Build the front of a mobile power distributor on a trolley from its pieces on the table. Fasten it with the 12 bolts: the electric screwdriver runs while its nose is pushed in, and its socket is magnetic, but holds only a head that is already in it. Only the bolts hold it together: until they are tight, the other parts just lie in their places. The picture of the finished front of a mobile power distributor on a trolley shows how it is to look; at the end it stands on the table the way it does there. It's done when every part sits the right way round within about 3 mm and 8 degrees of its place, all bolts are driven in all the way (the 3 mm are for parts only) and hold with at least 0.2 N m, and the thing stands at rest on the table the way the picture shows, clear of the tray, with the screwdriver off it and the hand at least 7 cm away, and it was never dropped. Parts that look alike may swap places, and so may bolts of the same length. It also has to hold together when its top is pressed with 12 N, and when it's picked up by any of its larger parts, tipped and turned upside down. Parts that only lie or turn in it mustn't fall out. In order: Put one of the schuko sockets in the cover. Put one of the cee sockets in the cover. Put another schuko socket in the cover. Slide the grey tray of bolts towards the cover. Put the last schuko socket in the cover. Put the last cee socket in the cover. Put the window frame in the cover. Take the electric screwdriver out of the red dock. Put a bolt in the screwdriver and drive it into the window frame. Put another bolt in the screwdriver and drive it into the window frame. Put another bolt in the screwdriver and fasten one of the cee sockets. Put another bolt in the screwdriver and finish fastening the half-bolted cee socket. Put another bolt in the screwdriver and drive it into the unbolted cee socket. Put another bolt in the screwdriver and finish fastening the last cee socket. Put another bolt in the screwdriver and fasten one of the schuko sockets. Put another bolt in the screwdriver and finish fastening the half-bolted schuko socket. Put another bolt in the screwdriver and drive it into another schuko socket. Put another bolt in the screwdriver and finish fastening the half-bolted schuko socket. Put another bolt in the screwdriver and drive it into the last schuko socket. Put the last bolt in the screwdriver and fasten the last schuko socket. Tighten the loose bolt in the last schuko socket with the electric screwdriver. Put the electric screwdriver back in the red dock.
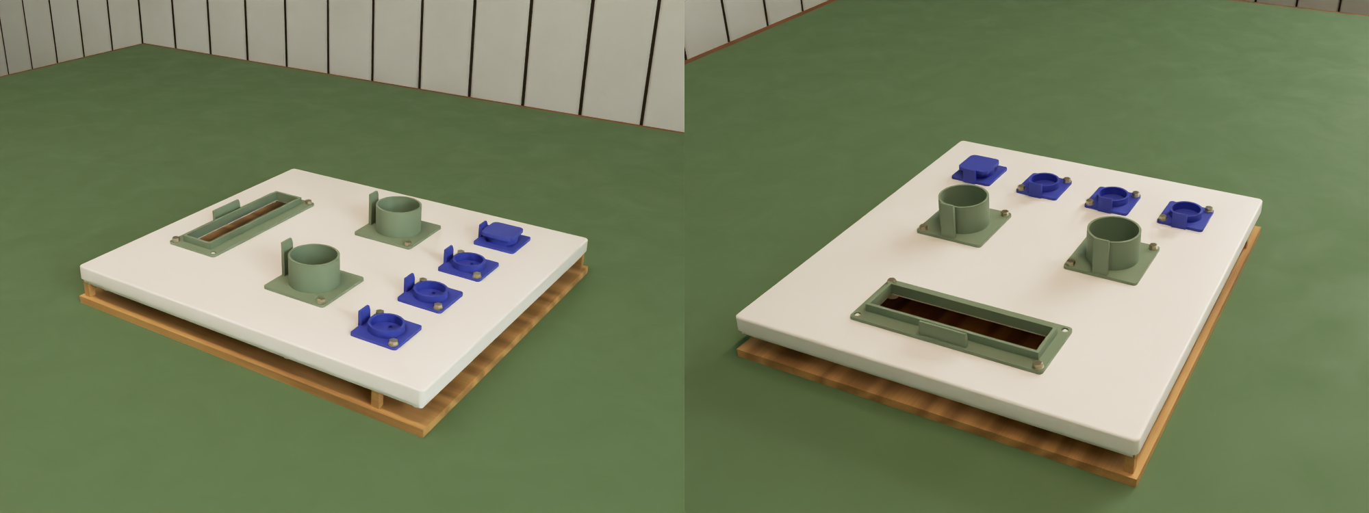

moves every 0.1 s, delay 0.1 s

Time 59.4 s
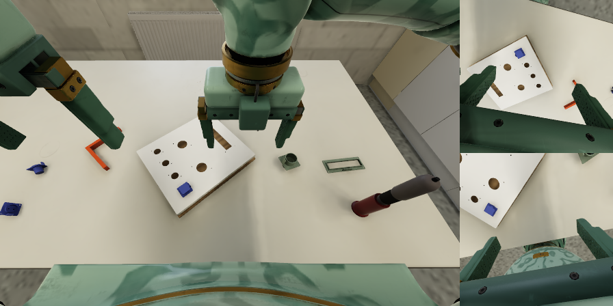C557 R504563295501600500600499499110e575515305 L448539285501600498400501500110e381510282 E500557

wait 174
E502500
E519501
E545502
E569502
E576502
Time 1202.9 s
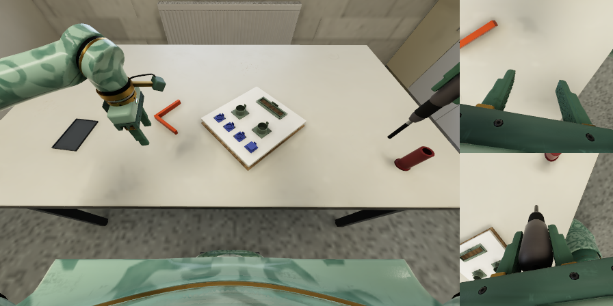C558 R618561324500600500539500408034e631517253 L434594325501600501516500401059e379541285 E500558

R553500493500507499500
R551500493500507499500
R546503493500507499500
R539505495500506499500
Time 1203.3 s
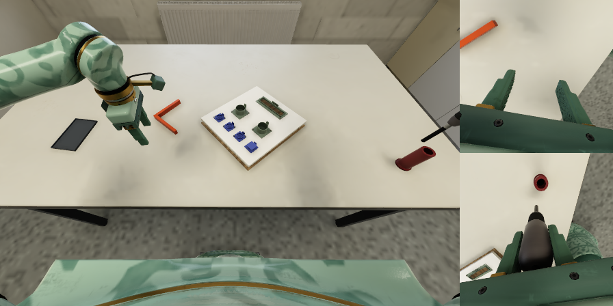C558 R639562321499600500529500404034e632520250 L434593325501600501516500401059e379540285 E500558

R528505497500504499500
R518504498500502499500
R509501498500501499500
R502499499
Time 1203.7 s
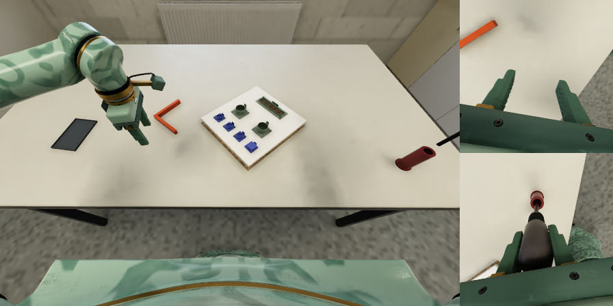C558 R648564320500600499525499403034e633521250 L434593325501600501517500401059e379540285 E500558

hold
hold
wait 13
R500499499
R500502499
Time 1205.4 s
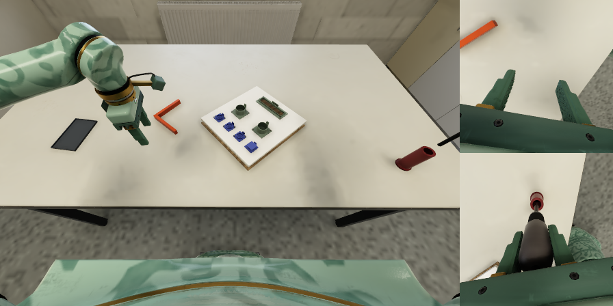C558 R648564320500600499525499403034e633521250 L434593325501600501516500401059e379540285 E500558

R499505499
R499509499
R499514499
R499519498
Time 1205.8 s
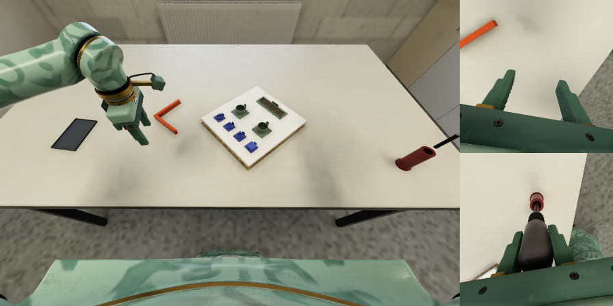C558 R647569320500600499525499403034e633523249 L434593325501600501516500401059e379540285 E500558

R499521498
R499523499
R500525499
R500524499
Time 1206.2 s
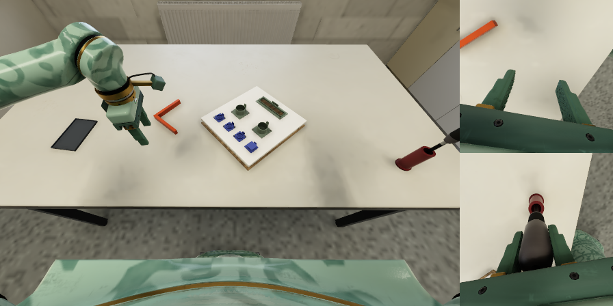C558 R647580320500600499525499403034e634526248 L434593325501600501516500401059e379540285 E500558

R500522499
R499519500
R499515500
R500510499
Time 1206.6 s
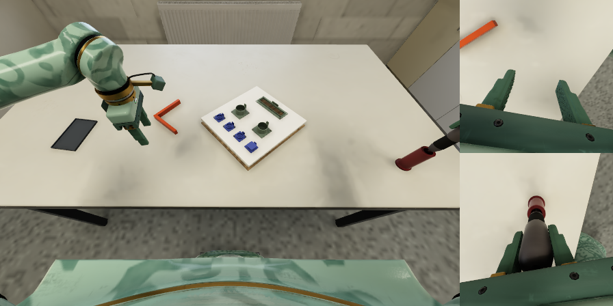C558 R647589320500600499525499403034e634528248 L434593325501600501516500401059e379540285 E500558

R500506499
R500502499
hold
hold
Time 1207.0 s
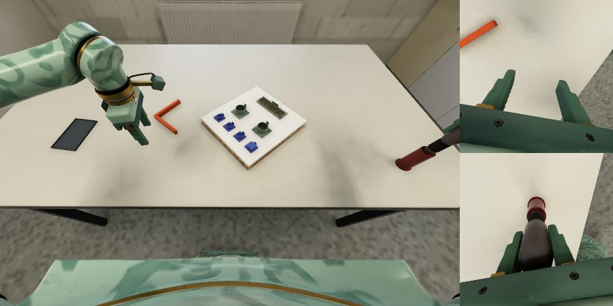C558 R647591320500600499525499403034e634529247 L434593325501600501516500401059e379540285 E500558

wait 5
R499499500
R499500500
R500502499
R500502499
R500502499
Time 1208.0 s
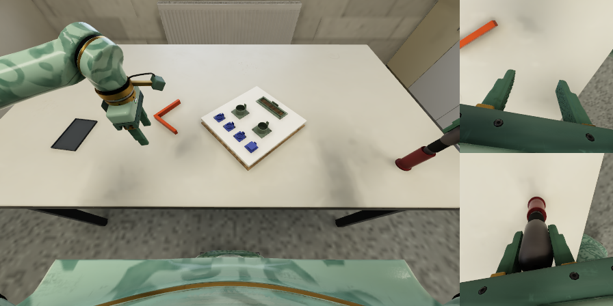C558 R647592320500600499525499403034e634529248 L434593325501600501516500401059e379540285 E500558

R500503500
R500499500
hold
hold
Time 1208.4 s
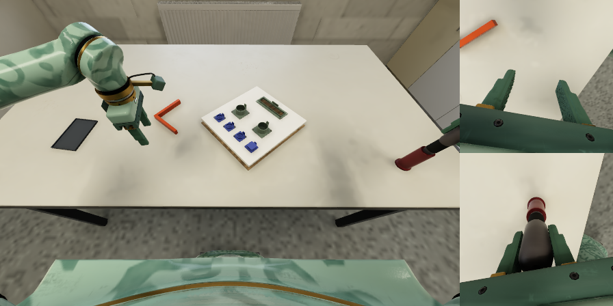C558 R647592320500600499525499403034e634529248 L434593325501600501516500401059e379540285 E500558

hold
hold
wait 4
R500499500500500500524
hold
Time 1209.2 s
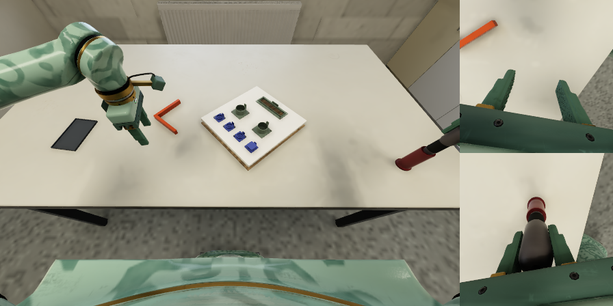C558 R647592320500600499525499403046e634529248 L434593325501600501516500401059e379540285 E500558

R500500499
R500500499
hold
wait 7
R500498499
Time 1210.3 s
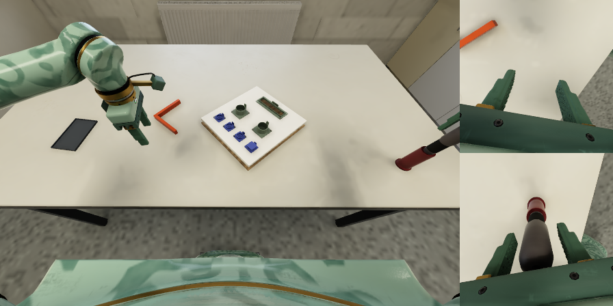C558 R647592320500600499525499403058e634529248 L434593325501600501516500401059e379540285 E500558

R500491499
R500483500
R499476500
R499471499
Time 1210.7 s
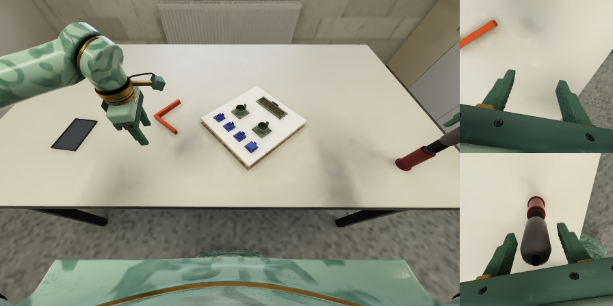C558 R647586320500600499525499403058e634528248 L434593325501600501516500401059e379540285 E500558

R500467499
R500465499
R499466500
R499470500
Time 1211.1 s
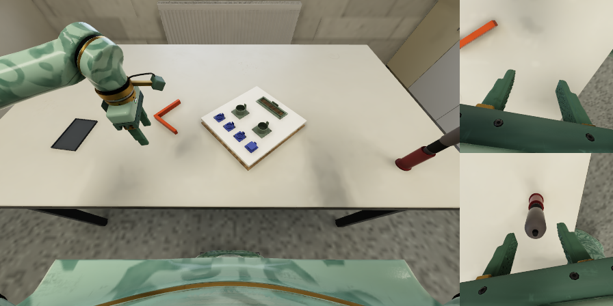C558 R647571320500600499525499403058e634525248 L434593325501600501516500401059e379540285 E500558

R500475500
R500482500
R500490500
hold
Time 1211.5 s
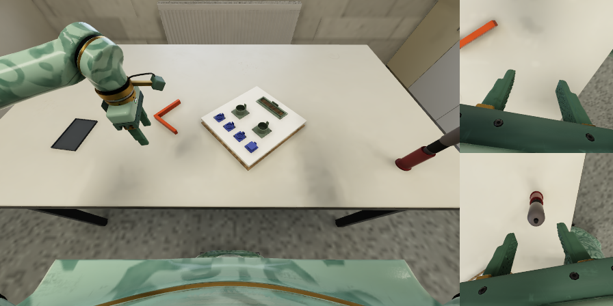C558 R647563320500600499525499403058e633522250 L434593325501600501516500401059e379540285 E500558

hold
hold
hold
hold
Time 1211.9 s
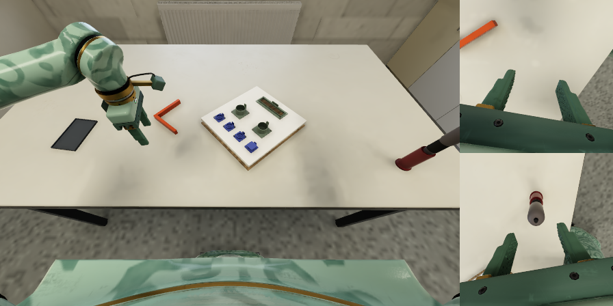C558 R647563320500600499525499403058e633522250 L434593325501600501516500401059e379540285 E500558

hold
hold
hold
hold
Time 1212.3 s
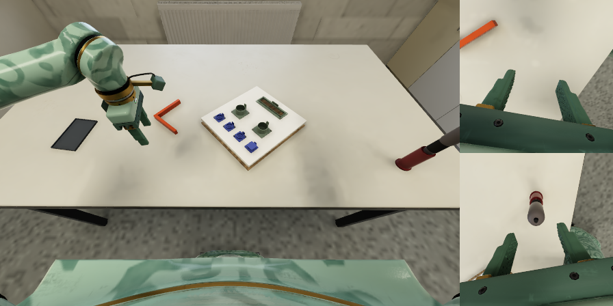C558 R647563320500600499525499403058e633522250 L434593325501600501516500401059e379540285 E500558

done
